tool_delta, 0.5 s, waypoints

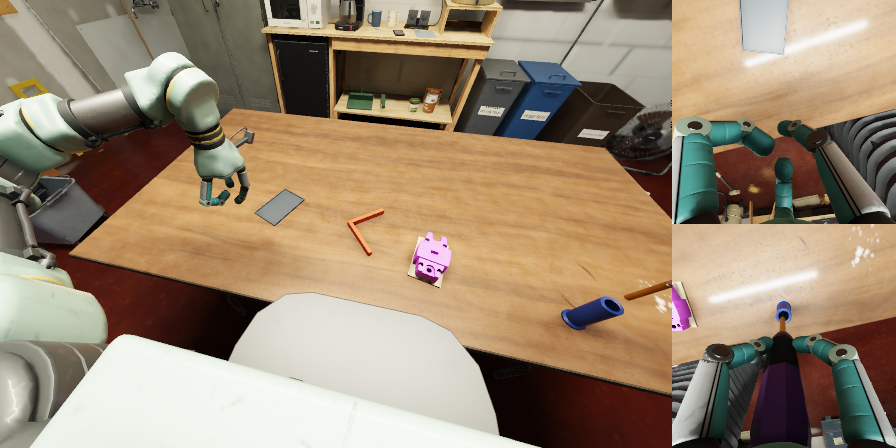R 571 301 158, 2 100 5, 55 3 -83, 26, tips 0 -22 146, 18 9 146, -18 10 146. L -237 376 383, 0 100 0, 100 0 -1, 9, tips 0 0 146, 16 -10 109, -16 -10 109. Base. Camera 567, 0 78 63, 100 0 0

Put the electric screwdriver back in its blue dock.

R500501566499499500485t499531481i477480483m528476478 L500500500500500500501i500501500m500500501 B500500500
